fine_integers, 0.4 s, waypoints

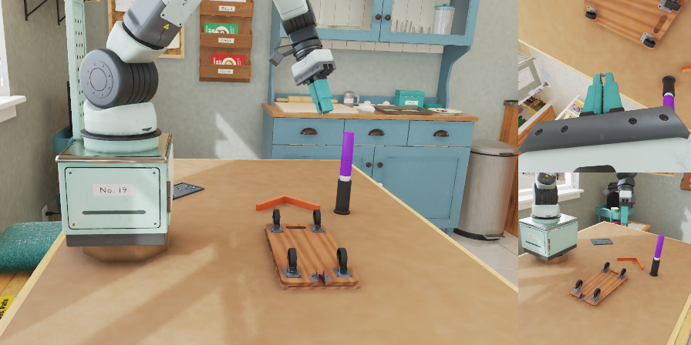R 447 15 325, 26 -38 -89, -39 80 -45, 6. Camera 144 -1026 453, 14 95 -26, 99 -14 4
44678,1539,32468,-6777,28231,-6555,600

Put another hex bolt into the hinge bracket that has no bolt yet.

44876,-12040,23882,-4497,31121,-3539,0
